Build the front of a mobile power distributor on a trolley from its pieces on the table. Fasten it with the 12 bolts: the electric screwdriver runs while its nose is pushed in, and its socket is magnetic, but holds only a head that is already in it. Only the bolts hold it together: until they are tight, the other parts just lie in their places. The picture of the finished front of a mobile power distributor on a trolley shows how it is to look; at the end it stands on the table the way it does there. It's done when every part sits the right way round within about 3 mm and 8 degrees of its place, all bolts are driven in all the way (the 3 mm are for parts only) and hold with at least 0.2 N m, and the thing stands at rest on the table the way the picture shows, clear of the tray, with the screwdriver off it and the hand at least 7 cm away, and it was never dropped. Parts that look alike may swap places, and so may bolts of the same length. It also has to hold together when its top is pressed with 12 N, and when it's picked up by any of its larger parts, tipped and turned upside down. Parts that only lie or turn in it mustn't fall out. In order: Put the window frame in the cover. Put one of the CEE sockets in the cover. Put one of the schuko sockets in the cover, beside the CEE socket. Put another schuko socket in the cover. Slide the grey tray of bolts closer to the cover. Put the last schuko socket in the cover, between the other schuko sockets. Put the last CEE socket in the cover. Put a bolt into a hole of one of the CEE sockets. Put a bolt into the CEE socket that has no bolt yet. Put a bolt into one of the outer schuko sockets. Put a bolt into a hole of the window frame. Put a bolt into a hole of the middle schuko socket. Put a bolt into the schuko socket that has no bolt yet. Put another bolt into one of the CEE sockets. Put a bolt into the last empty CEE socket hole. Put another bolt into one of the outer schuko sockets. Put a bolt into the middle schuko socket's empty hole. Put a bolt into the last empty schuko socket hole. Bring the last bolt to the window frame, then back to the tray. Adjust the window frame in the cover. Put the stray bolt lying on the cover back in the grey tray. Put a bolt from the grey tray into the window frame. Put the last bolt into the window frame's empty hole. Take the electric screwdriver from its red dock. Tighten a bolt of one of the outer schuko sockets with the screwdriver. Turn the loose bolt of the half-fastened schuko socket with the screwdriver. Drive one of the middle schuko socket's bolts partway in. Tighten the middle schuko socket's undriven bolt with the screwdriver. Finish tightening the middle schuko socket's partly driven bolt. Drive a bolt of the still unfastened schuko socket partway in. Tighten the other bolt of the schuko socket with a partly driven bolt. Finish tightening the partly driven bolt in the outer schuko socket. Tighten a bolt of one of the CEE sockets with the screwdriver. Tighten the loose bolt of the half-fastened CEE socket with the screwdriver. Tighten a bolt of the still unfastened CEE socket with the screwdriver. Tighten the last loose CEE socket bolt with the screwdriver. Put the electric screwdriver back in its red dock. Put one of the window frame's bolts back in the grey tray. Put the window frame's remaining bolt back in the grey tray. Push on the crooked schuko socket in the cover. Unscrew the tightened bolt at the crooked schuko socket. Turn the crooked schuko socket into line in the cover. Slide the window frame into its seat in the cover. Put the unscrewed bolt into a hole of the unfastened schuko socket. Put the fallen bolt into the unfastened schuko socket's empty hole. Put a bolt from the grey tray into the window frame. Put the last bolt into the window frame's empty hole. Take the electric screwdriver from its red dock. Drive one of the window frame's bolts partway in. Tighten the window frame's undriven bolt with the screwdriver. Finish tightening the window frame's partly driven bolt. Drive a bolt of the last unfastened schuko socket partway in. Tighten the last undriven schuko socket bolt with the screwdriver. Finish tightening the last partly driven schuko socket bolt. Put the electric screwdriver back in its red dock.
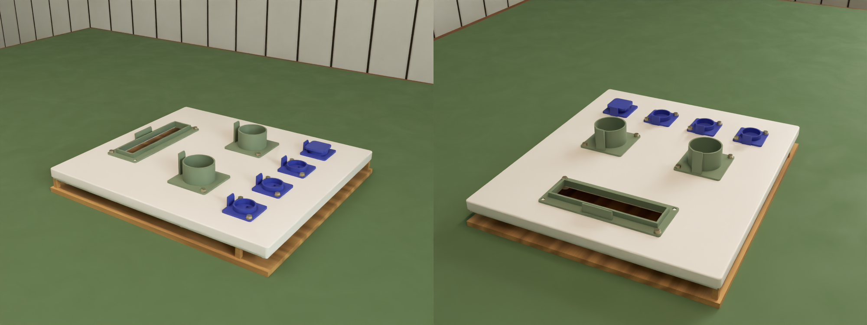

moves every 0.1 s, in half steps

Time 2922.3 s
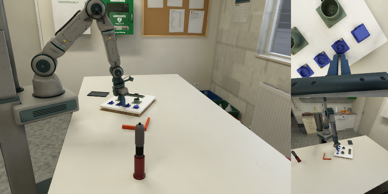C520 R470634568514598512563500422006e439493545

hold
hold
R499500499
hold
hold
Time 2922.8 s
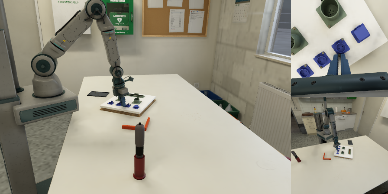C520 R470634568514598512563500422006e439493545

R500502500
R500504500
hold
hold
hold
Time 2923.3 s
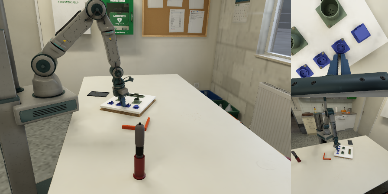C520 R470635568514598512563500422006e439493545

hold
hold
hold
hold
hold
hold
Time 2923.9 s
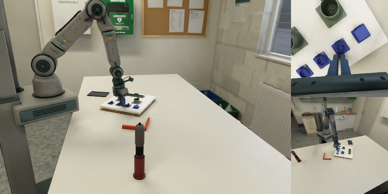C520 R470635568514598512563500422006e439493545

hold
hold
hold
hold
hold
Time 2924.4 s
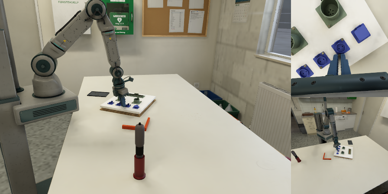C520 R470635568514598512563500422006e439493545

hold
hold
hold
hold
hold
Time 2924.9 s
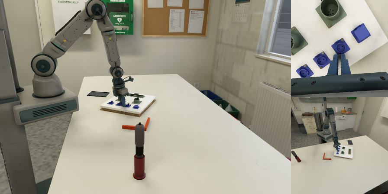C520 R470635568514598512563500422006e439493545

hold
hold
hold
hold
hold
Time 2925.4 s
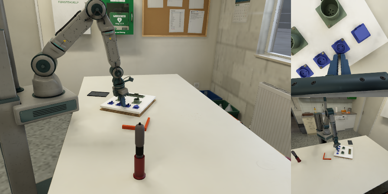C520 R470635568514598512563500422006e439493545

hold
hold
hold
hold
hold
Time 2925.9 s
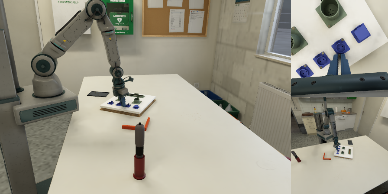C520 R470635568514598512563500422006e439493545

hold
hold
hold
hold
hold
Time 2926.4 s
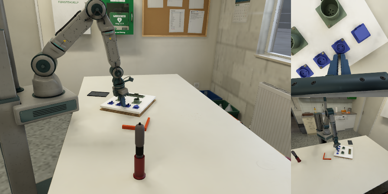C520 R470635568514598512563500422006e439493545

hold
hold
hold
hold
hold
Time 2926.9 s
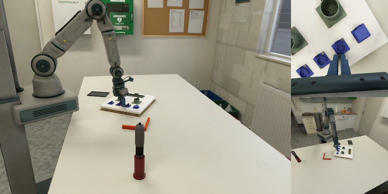C520 R470635568514598512563500422006e439493545

hold
hold
hold
hold
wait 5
R500502500
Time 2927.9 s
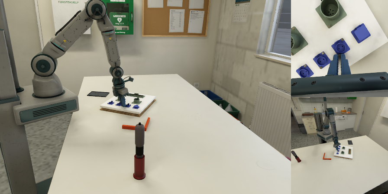C520 R470635568514598512563500422006e439493545

R500504500
R500504500
R501504501
hold
hold
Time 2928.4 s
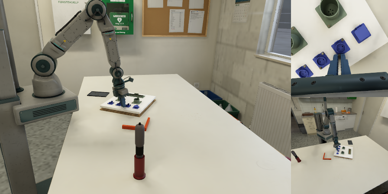C520 R470635568514598512563500422006e440494546

hold
hold
hold
hold
hold
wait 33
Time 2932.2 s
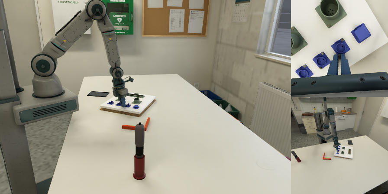C520 R471635568514598512563500422006e439494546

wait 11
R501504501500498500514
R501504501500498500506
hold
R500502500
hold
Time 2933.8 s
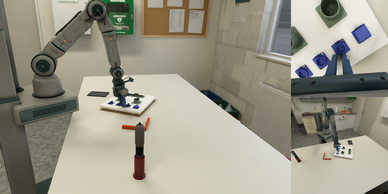C520 R471636568514598512563500423012e440494546

hold
hold
hold
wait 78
R500500500
R500496500
